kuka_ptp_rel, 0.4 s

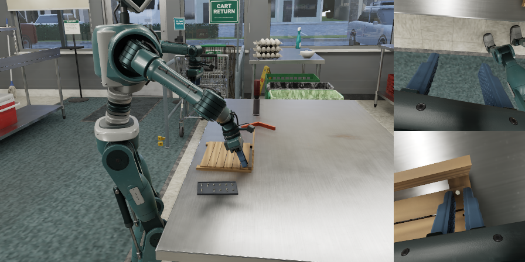R joints 56 38 -95 97 34 -72 97, 458 -192 35, 35 -18 -92, -38 -92 3, 13. L joints 72 76 -80 119 83 -85 13, 373 336 230, 0 0 -100, -50 -86 1, 56. Torso joints 475. Base. Camera -9 -1483 631, 19 93 -32, 98 -21 -2

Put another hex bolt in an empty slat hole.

R: PTP_REL {A1 1.58, A2 1.48, A3 4.37, A4 1.50, A5 9.58, A6 -4.38, A7 0.21}
